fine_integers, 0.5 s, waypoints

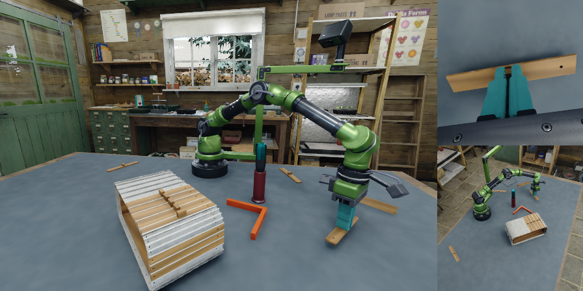R 363 438 37, 0 0 -100, 77 -64 0, 7. Camera 864 198 366, -95 -17 -26, -18 98 0
36304,43784,3700,28429,13305,13,680

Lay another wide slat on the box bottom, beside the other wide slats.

37346,35072,10516,23036,20987,-504,43
